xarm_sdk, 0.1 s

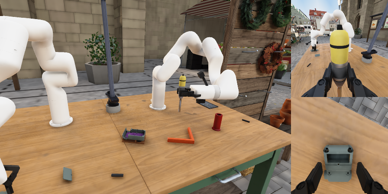R 582 -486 40, 12 6 -99, 41 -91 -1, 78. L 420 269 236, -34 -94 0, -94 34 1, 31. Camera 1054 -230 480, -86 39 -33, 41 91 3
right.set_servo_cartesian([581.6, -486.5, 40.3, -179.7, -7.8, 24.4])
right.set_gripper_position(747)
left.set_servo_cartesian([420.0, 269.4, 236.0, 122.1, -89.7, -51.9])
left.set_gripper_position(297)

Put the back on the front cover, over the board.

right.set_servo_cartesian([583.6, -484.5, 31.1, -180.0, -8.2, 24.4])
left.set_servo_cartesian([420.0, 269.5, 236.4, 110.0, -89.7, -39.7])
left.set_gripper_position(2)
